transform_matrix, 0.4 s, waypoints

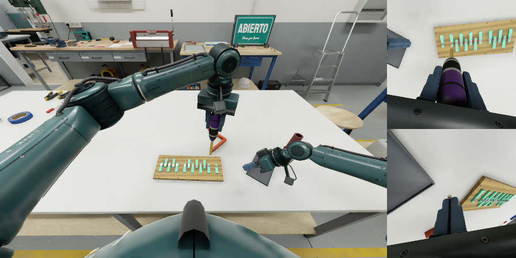R 433 -229 55, 20 58 -79, -66 68 33, 2. L 460 -70 267, 2 -1 -100, 35 94 0, 32. Base. Head 0 42. Camera 113 0 564, 74 0 -67, 0 -100 0
right matrix: -0.726 -0.659 0.198 0.433 -0.455 0.676 0.580 -0.229 -0.516 0.330 -0.790 0.055; gripper: 0.002
left matrix: -0.938 0.345 0.024 0.460 0.345 0.939 -0.006 -0.070 -0.025 0.002 -1.000 0.267; gripper: 0.032
base: 0.000 0.000 0.000
head: 0.003 0.733

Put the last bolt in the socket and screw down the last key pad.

right matrix: -0.946 -0.206 0.250 0.437 0.039 0.694 0.719 -0.202 -0.321 0.690 -0.648 0.060; gripper: 0.000
left matrix: -0.938 0.345 0.024 0.459 0.345 0.939 -0.007 -0.070 -0.025 0.002 -1.000 0.268; gripper: 0.000
